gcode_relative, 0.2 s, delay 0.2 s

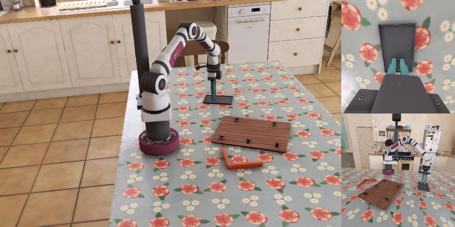R 293 405 29, 0 1 -100, -41 -91 -1, 10. Camera 45 -1306 819, 1 89 -46, 100 -4 -7

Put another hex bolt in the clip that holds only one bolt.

G91 G1 X-1.0 Y-0.2 Z7.9 A-1.6 B-2.6 C0.0 S10.1
